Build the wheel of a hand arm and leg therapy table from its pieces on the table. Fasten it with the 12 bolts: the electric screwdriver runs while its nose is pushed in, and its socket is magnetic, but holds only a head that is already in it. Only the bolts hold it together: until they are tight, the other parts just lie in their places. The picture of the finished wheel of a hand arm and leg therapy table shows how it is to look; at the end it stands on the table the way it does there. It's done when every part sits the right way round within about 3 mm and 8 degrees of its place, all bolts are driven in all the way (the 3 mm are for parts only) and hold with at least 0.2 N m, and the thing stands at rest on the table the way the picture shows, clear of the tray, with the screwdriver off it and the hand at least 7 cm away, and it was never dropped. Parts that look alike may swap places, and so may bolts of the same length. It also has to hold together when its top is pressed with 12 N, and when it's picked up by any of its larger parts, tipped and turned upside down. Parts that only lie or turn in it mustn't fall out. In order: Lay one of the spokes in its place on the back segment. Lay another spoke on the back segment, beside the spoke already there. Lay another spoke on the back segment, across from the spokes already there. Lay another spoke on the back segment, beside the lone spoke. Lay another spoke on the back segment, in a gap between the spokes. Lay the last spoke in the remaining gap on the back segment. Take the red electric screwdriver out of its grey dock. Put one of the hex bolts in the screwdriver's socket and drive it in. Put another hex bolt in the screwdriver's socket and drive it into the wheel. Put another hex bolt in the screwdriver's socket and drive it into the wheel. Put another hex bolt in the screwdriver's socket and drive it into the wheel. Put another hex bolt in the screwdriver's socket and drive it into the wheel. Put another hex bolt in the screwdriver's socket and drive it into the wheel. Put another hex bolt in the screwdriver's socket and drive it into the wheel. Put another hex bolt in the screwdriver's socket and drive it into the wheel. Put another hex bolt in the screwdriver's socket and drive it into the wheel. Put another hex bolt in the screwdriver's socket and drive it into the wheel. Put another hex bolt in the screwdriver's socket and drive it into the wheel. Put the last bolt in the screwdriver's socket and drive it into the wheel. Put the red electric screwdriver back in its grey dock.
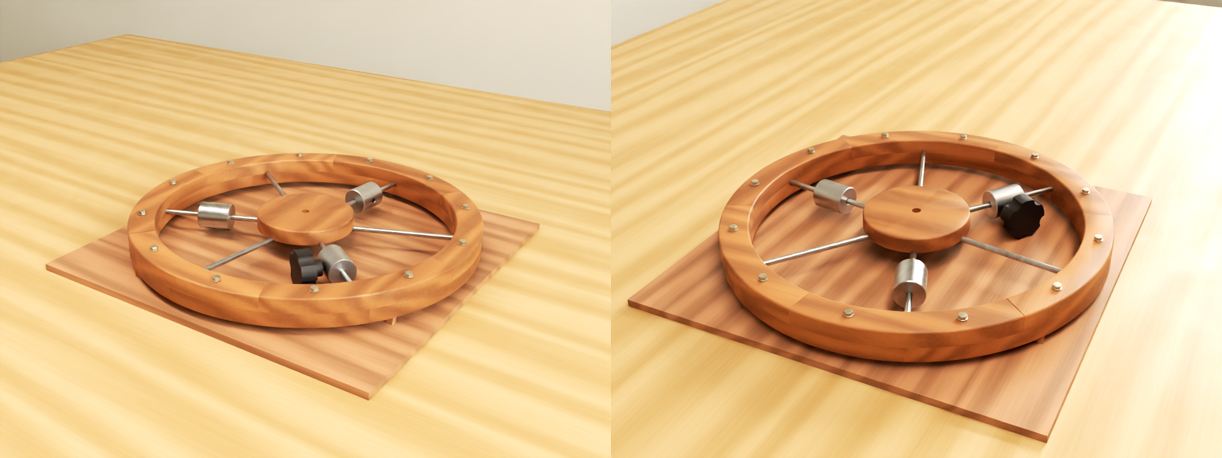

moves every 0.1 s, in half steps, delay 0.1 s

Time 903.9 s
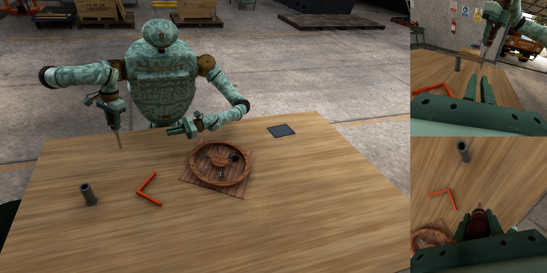C541 R418654436495599491413500549035e355617466 L470669447405509469469500595010e567677519

hold
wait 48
R500496500
R495496489
R487496477
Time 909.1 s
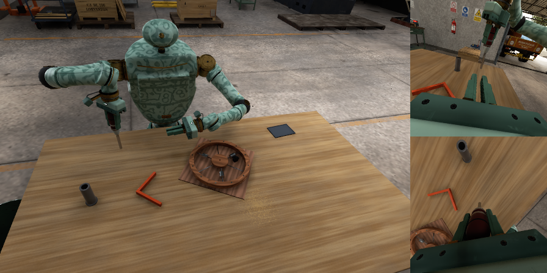C541 R418654436495599491413500549035e355617466 L470669447405509469469500595010e567677519

R478494462500502500500
R469492446
R465488432498502501500
R464486422
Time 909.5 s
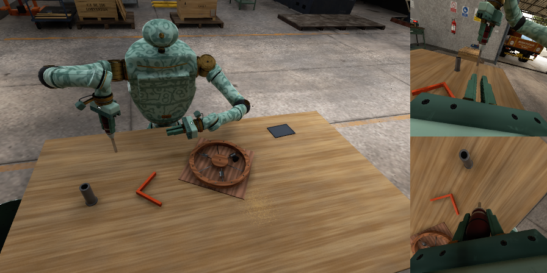C541 R413654428495599491413500550035e354616466 L470669447405509469469500595010e567677519

R465486419498502501500
R464486420
R461486419498502501500
R458488418
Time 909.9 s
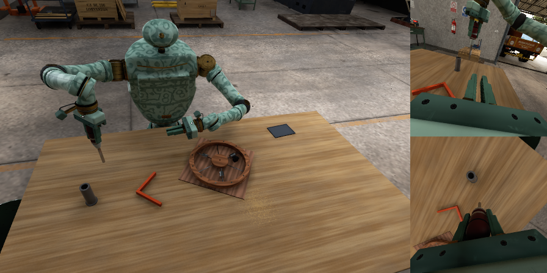C541 R405651408494599491414500551035e360614463 L470669447405509469469500595010e567677519

R461494419498502501500
R463500424
R471508441
R479514459
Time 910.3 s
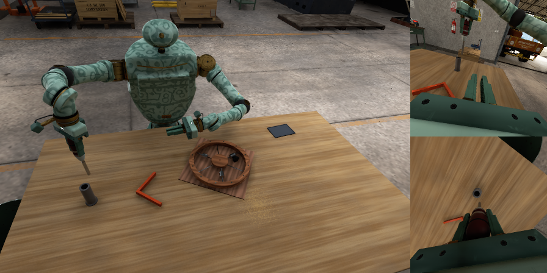C541 R397651392494600492415500552035e368613460 L470669447405509469469500595010e567677519

R489514476
R498510490
R502504499
hold
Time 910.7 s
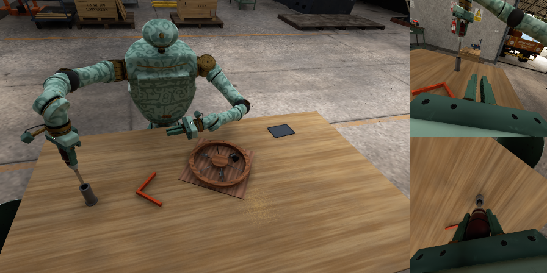C541 R395655386494599491415500552035e373615458 L470669447405509469469500595010e567677519

hold
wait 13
R499498503
R499504503
R498514501
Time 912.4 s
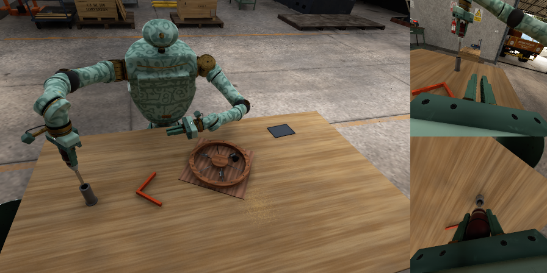C541 R395655386494599491415500552035e373615458 L470669447405509469469500595010e567677519

R498534501
R499552503499500498500
R497568503
R497576503
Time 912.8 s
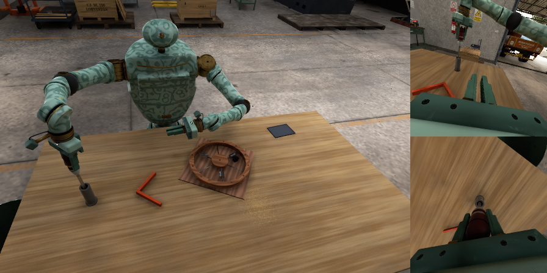C541 R394664386494599490415500552035e369622457 L470669447405509469469500595010e567677519

R502572504
R503560503
R501540502
R499524503
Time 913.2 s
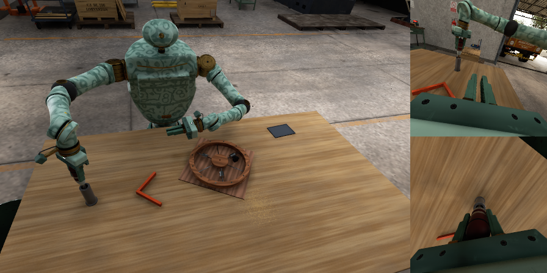C541 R394678386495599490415500552035e367628457 L470669447405509469469500595010e567677519

R499514503
R501510502
R501506502
R501504502
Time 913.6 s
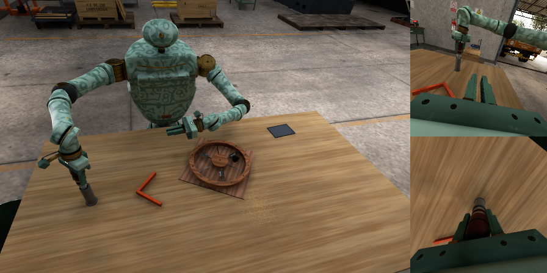C541 R394683386495599490415500552035e366631457 L470669447405509469469500595010e567677519

hold
hold
hold
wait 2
R501498502500500500525
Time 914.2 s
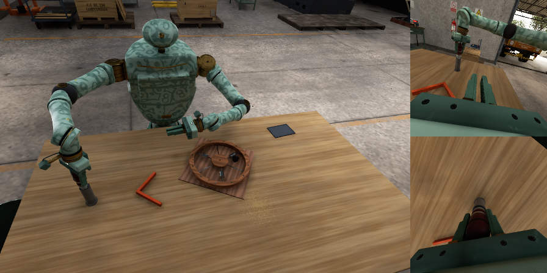C541 R394684386495599490415500552035e366631457 L470669447405509469469500595010e567677519

hold
hold
hold
hold
R501486502
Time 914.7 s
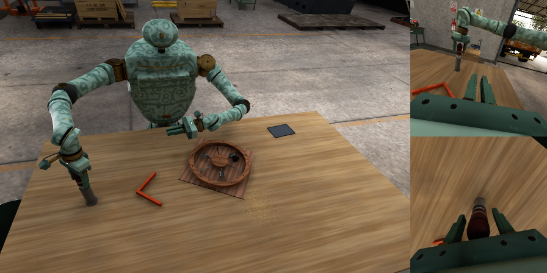C541 R394684386495599491415500552060e366631457 L470669447405509469469500595010e567677519

R501468502
R504440505
R509416509
R510404513
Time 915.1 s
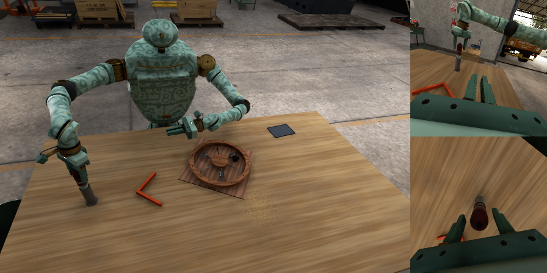C541 R396672387495599490415501552060e367625458 L470669447405509469469500595010e567677519

R510402513
R507416510
R503440507
R500466504
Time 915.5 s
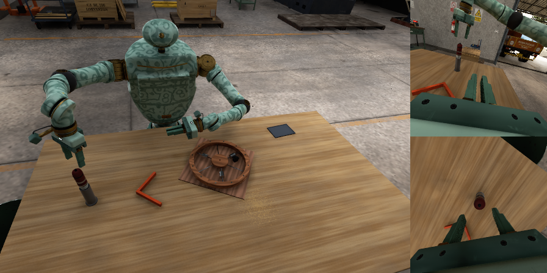C541 R397656389495599490415501552060e369617458 L470669447405509469469500595010e567677519

hold
R501498502
hold
hold
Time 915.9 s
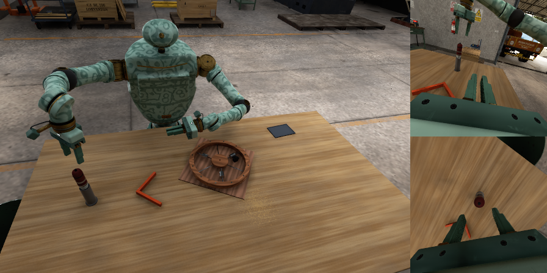C541 R397653389495599491415501552060e370615459 L470669447405509469469500595010e567677519

hold
hold
hold
hold
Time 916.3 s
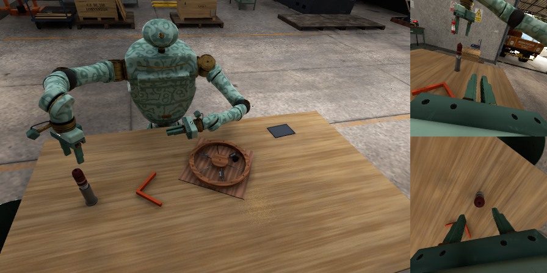C541 R397653389495599491415501552060e370615459 L470669447405509469469500595010e567677519

hold
hold
hold
hold
